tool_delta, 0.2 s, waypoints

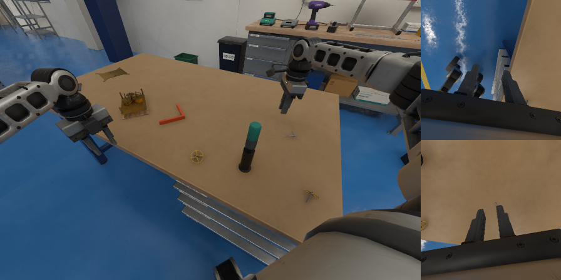R 286 350 524, -1 100 0, 9 0 100, 22. L -335 369 341, 7 100 -2, 57 -3 82, 42. Base. Head -25 45. Camera 502, 0 71 71, 100 0 0

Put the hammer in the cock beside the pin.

R447502567499500502500 L500501500500500502500 B500500500 E501500
